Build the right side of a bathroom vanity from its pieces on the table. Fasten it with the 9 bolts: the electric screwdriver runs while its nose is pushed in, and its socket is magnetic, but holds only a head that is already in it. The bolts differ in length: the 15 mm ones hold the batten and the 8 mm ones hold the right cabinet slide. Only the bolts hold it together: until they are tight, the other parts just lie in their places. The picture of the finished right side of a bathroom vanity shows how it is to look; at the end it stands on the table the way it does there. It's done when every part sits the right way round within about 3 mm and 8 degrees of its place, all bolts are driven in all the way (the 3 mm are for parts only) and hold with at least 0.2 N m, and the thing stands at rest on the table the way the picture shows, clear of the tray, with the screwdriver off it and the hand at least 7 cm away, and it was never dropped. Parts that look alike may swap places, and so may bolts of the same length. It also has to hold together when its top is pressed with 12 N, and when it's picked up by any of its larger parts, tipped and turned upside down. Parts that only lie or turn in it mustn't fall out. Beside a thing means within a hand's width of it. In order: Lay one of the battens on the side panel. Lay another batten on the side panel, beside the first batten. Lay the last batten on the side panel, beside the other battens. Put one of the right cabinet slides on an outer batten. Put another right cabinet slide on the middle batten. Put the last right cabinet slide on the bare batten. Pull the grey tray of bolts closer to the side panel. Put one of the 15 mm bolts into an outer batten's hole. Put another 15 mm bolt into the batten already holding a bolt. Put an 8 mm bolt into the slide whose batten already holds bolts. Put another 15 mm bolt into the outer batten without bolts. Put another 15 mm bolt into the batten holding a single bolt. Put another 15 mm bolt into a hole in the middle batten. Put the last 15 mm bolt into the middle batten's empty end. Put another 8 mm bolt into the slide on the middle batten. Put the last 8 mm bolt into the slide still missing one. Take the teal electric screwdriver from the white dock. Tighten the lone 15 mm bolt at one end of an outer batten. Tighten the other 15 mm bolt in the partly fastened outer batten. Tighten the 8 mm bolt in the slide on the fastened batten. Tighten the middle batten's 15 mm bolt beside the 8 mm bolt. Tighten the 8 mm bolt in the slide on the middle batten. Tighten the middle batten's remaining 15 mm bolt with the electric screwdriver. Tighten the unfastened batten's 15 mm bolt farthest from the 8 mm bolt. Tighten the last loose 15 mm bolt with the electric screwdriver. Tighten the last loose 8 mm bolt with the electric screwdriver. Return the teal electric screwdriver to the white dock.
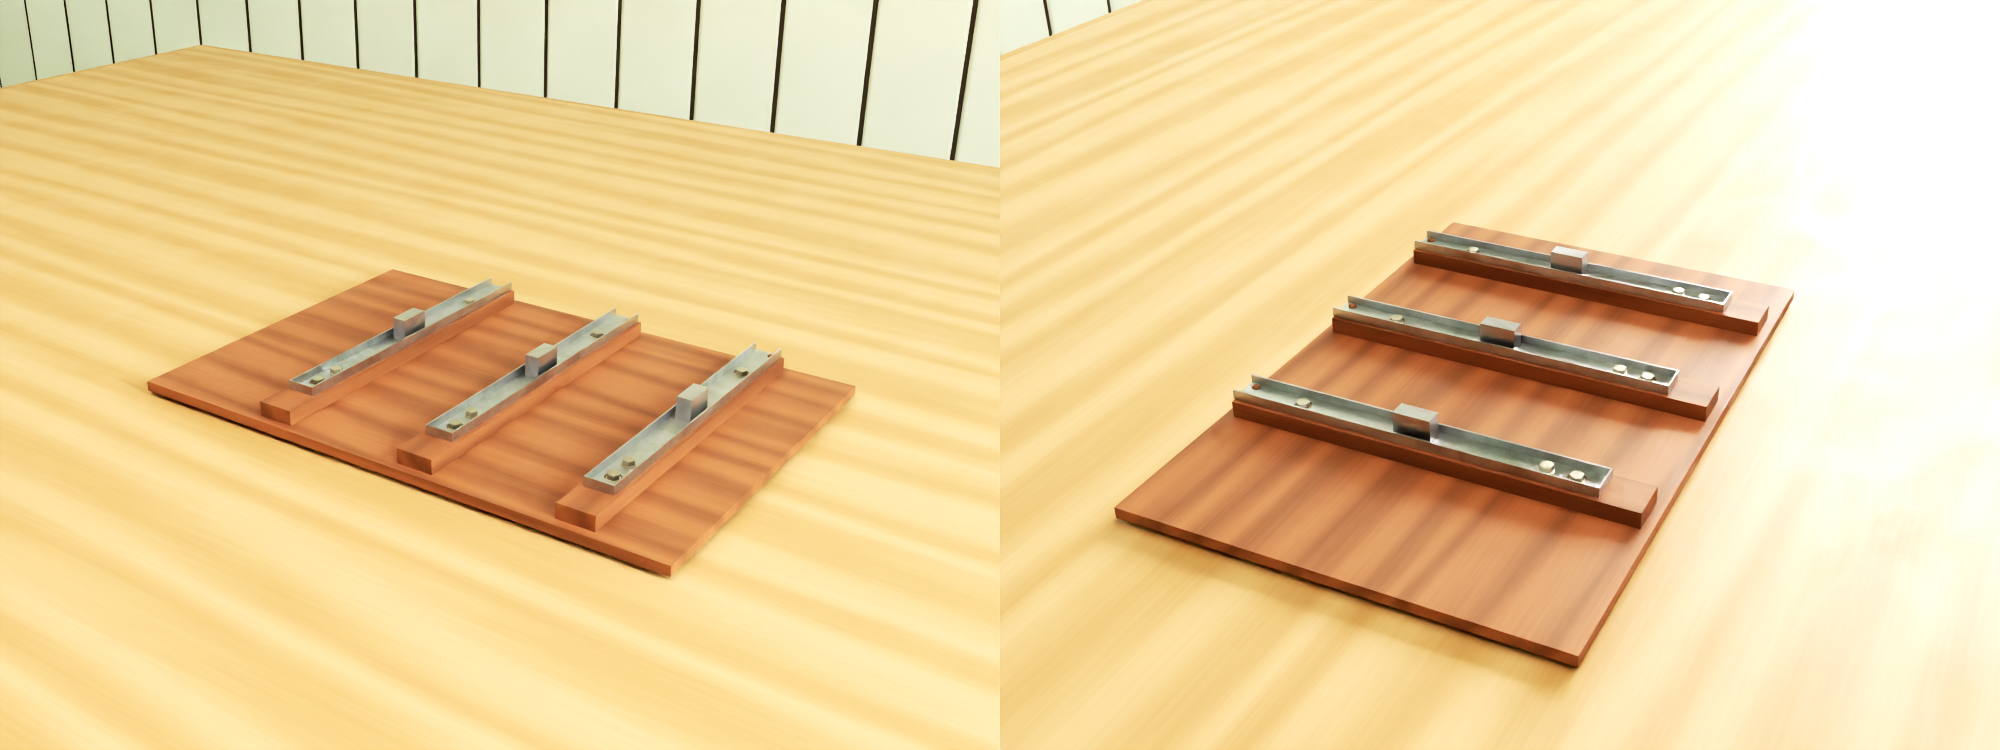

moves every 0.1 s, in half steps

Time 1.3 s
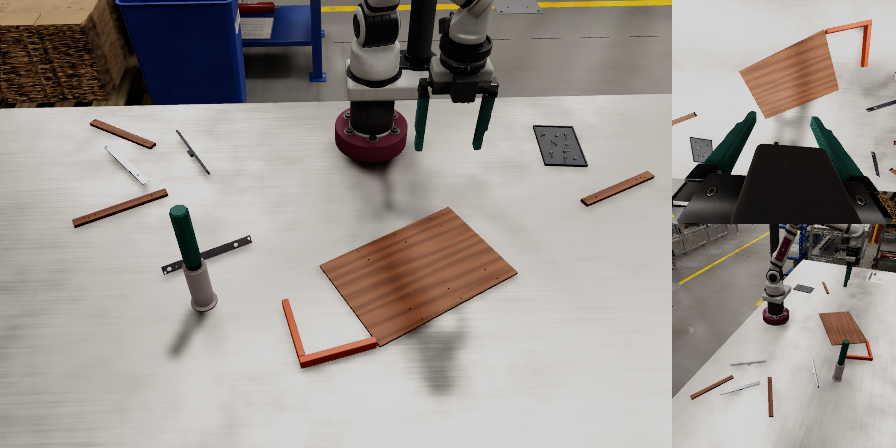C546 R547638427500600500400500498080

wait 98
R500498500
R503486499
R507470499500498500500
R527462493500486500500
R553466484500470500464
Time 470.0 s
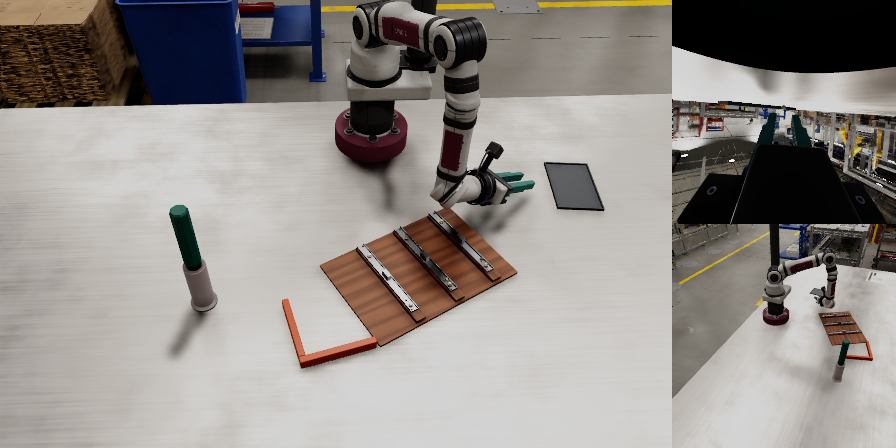C546 R606702479578537551446499584022

hold
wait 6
R500504500
R499510497
R499514497
R499514497
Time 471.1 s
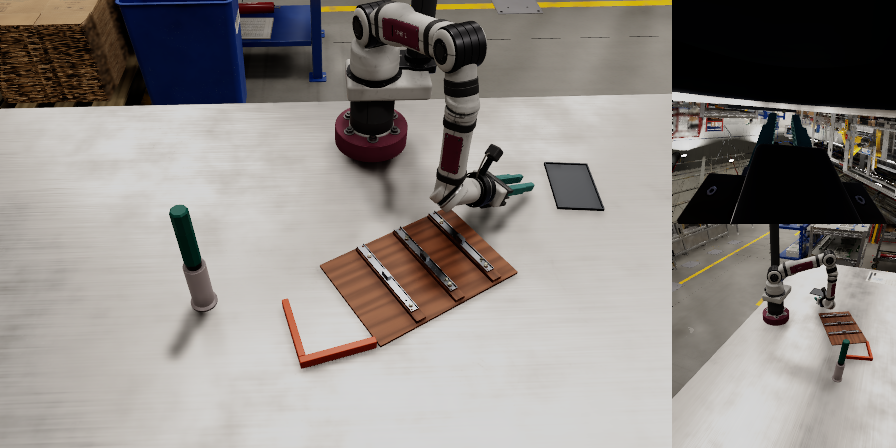C546 R606704479578536551446499584022

R499510497
hold
hold
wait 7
R499498502
hold
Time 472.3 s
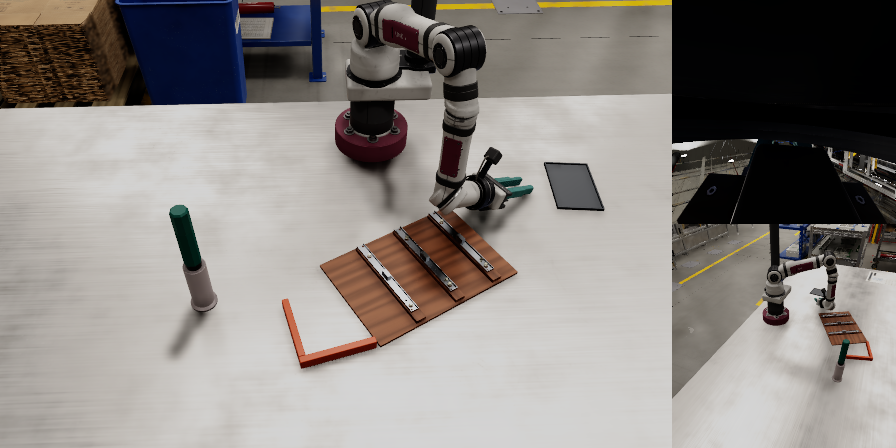C546 R606705479578537551446499584022

R502500501
R503502499
hold
hold
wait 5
R500500500500500500479
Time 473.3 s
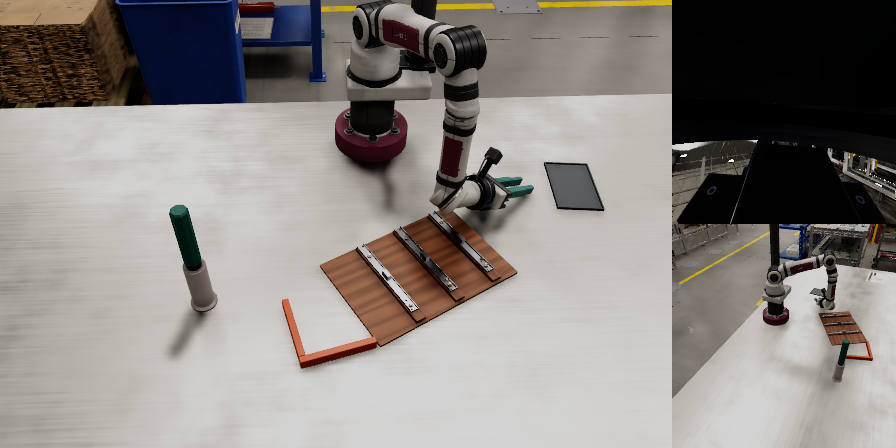C546 R606705479578537551446499584022

hold
hold
hold
hold
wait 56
R500490500
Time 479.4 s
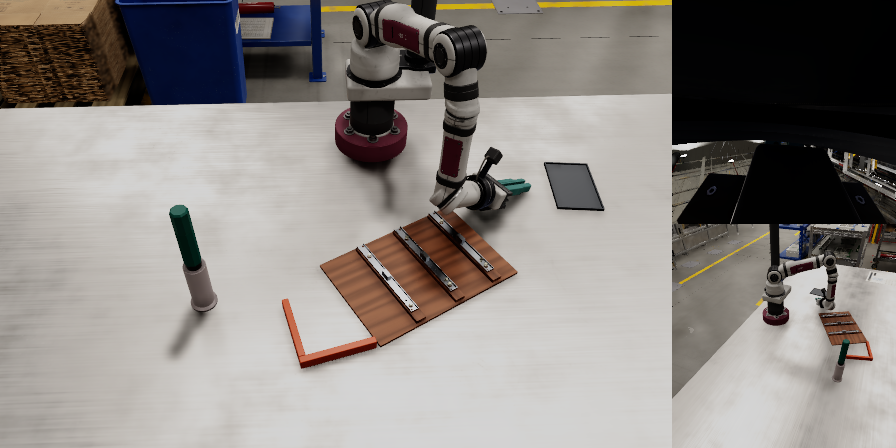C546 R606705479578537551446499584007

R499474497498498499500
R489460486489490500500
R473450473477478498500
R456456461464468497500
R444474449455460498500
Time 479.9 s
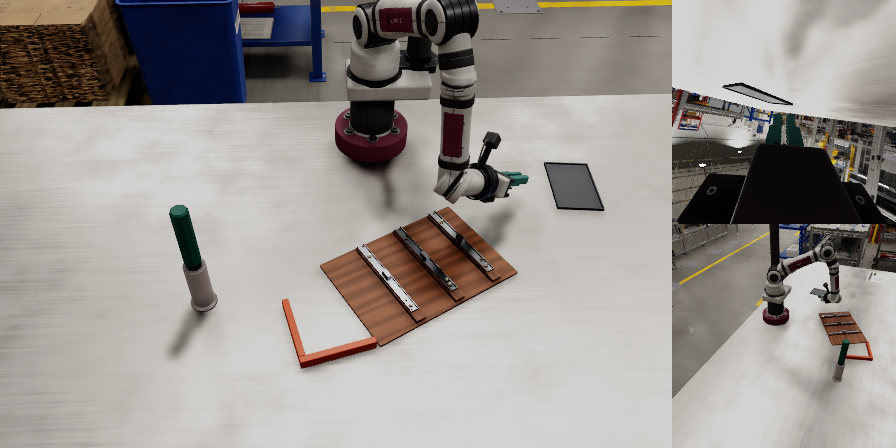C546 R600695473570546555433515573007

R436490437453458501500
R430498427452460505500
R428500422453464507500
R425500418456466511500
R423498417459468514500
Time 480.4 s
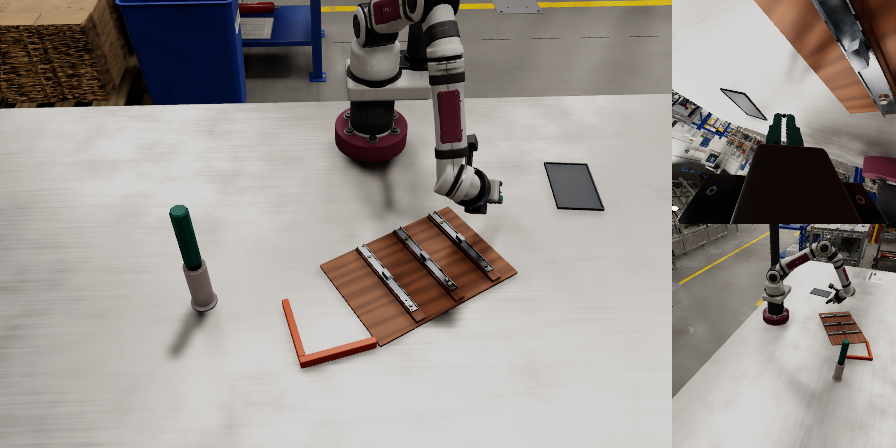C546 R583694456551568552415533540007

R422498419460472515500
R424496420460474515500
R424494420462476516500
R424492416463476519500
R422494415465478519500
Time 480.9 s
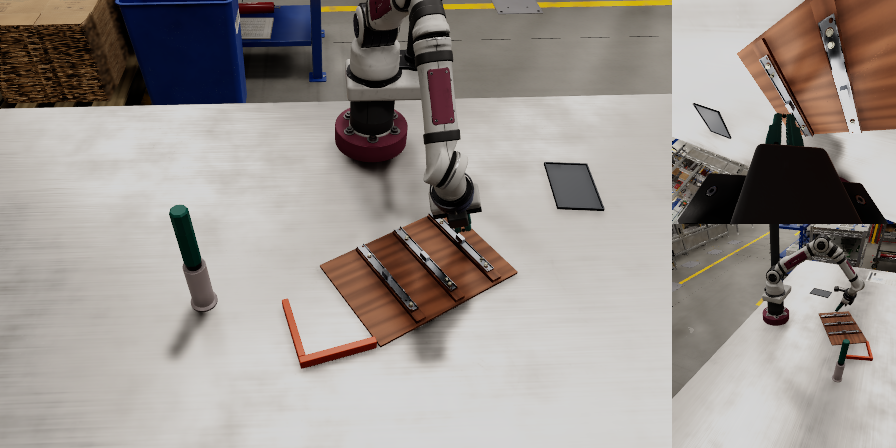C546 R563692435531588535405530508007

R422498415467478520500
R420500414467478520500
R424502416467480520500
R427502419468480518500
R433508424472482518500
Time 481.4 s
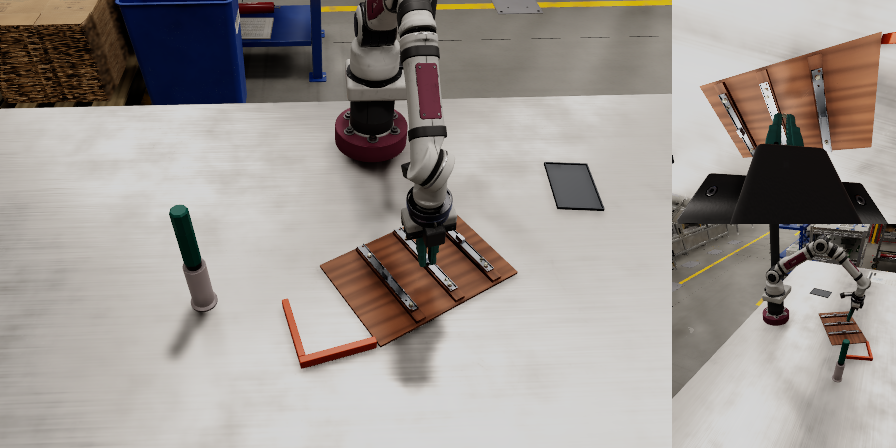C546 R542692412509599511402511482007

R439516431475484517500
R454526447480488515500
R473532466487492510500
R488528484
hold
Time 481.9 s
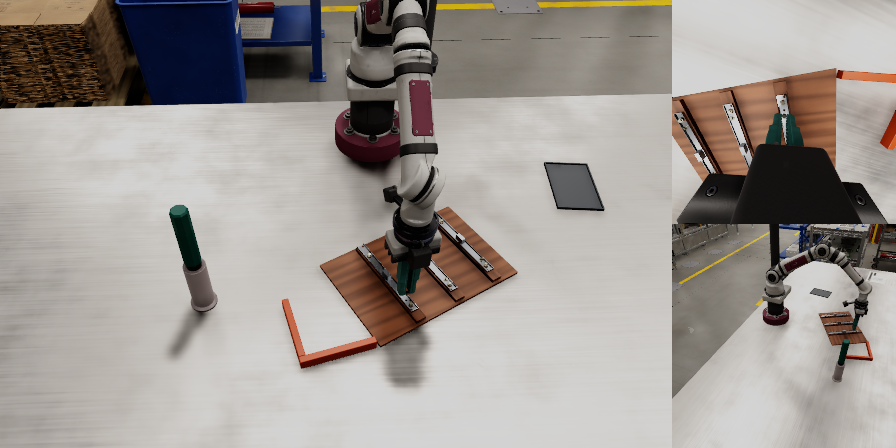C546 R534698403501600500403501474007

hold
hold
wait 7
R500504500
R501510498
R501516498
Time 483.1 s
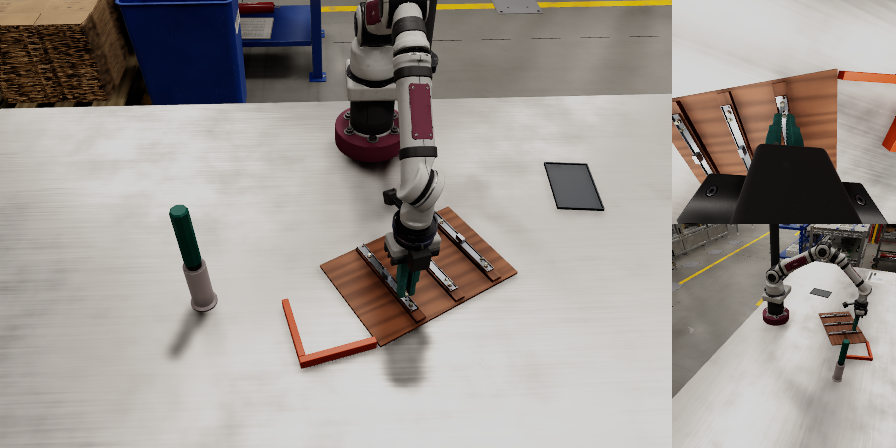C546 R534699402501600500403500474007

R501514498
R501510498
R500508500
R500508500
hold
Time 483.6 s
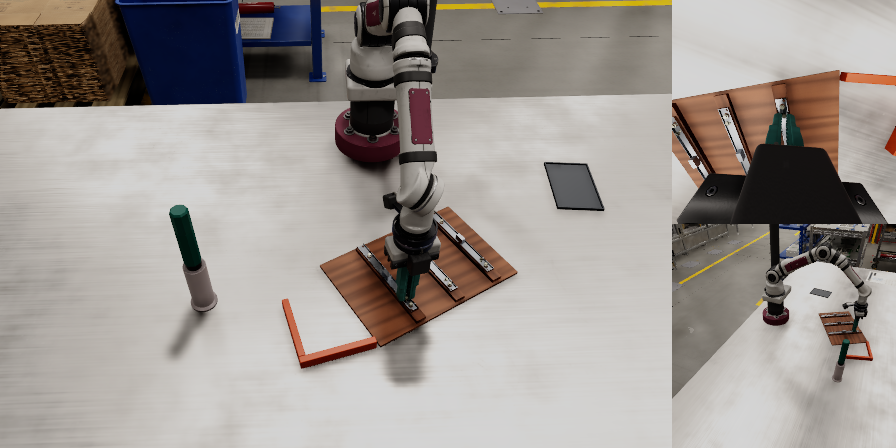C546 R534701402501600500403500474007

hold
hold
hold
hold
hold
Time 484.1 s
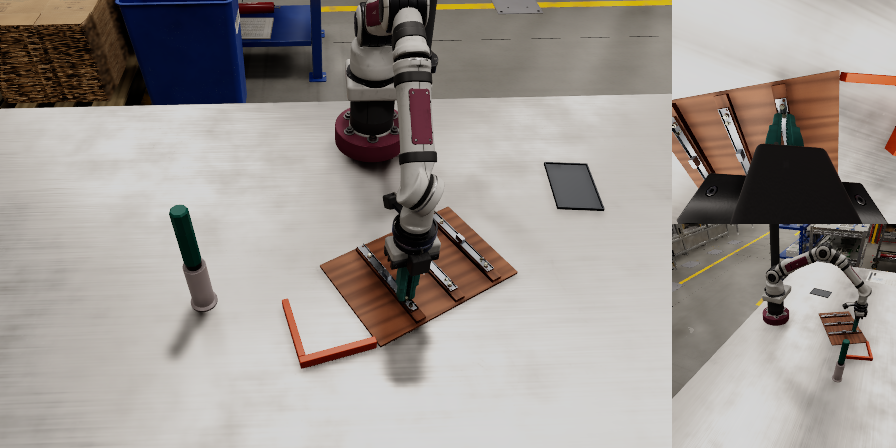C546 R534701402501600500403500474007

hold
hold
R499506502
R499504502
hold
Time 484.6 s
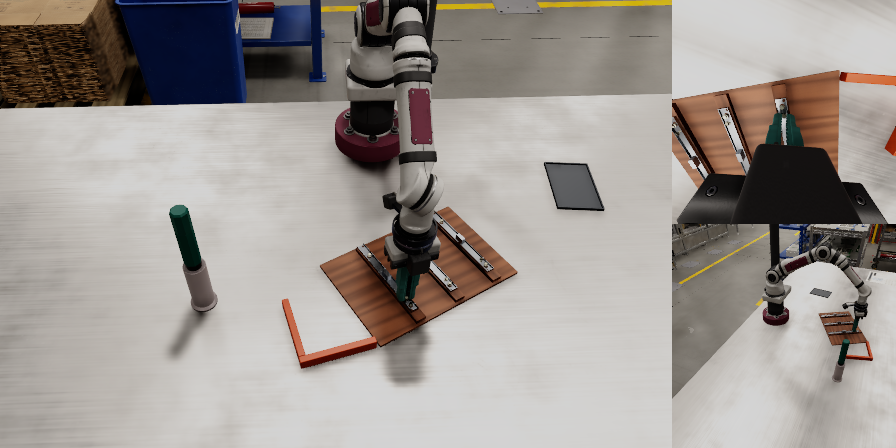C546 R534701402501600499403500474007

hold
hold
hold
hold
hold
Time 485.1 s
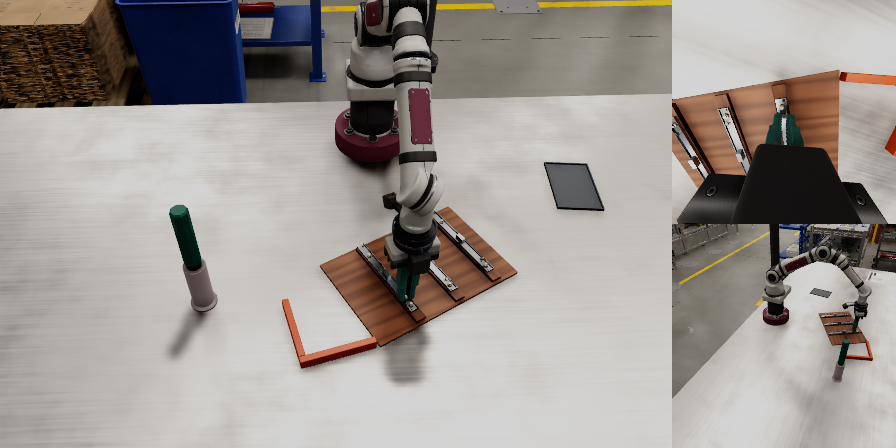C546 R534701402501600499403500474007

hold
hold
hold
hold
hold
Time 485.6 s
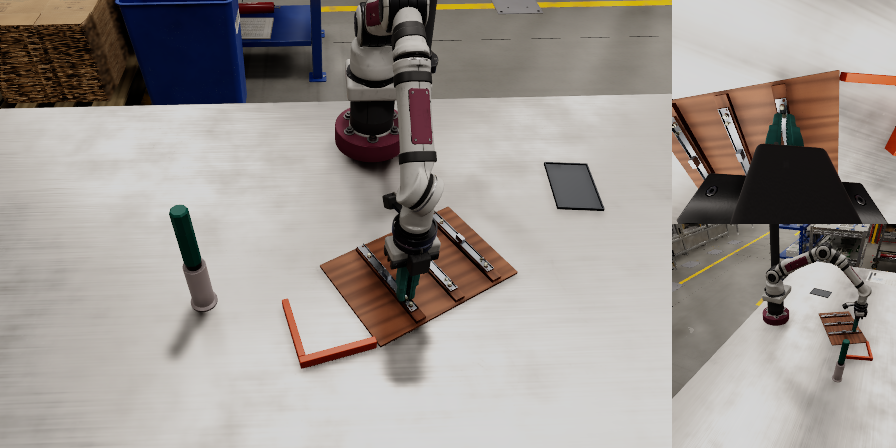C546 R534701402501600499403500474007

hold
hold
hold
hold
hold
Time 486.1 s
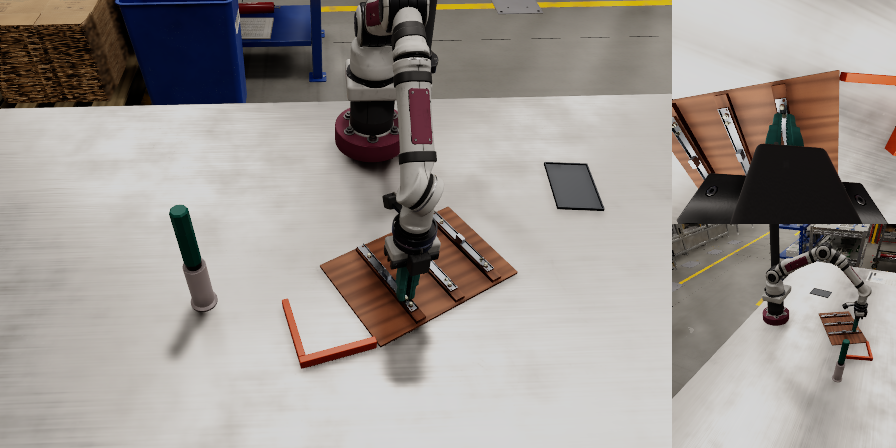C546 R534701402501600499403500474007

hold
hold
hold
hold
hold
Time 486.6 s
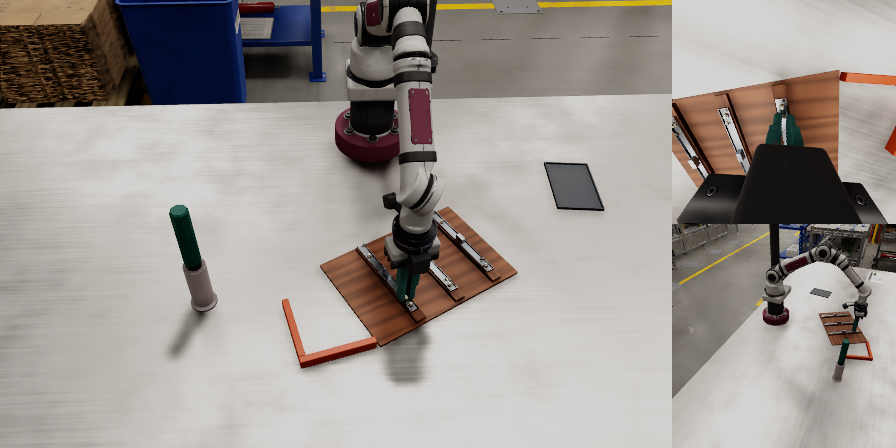C546 R534701402501600499403500474007

hold
R499506502
hold
R501506503
hold
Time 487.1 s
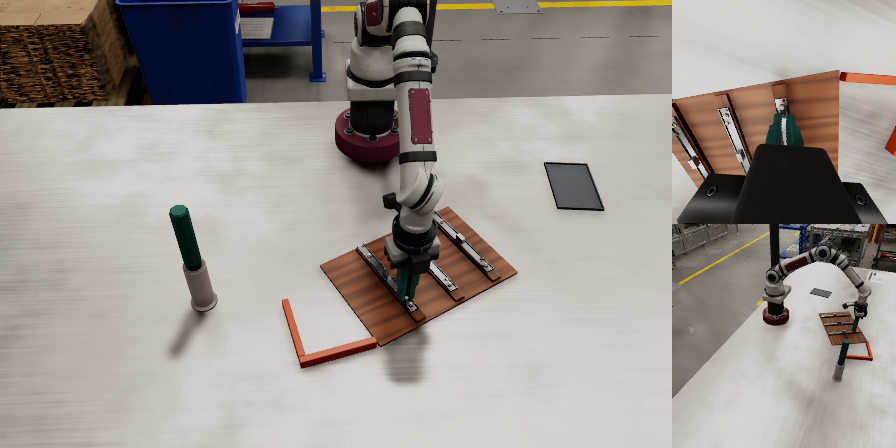C546 R534701402501600499403500474007

hold
hold
hold
hold
hold
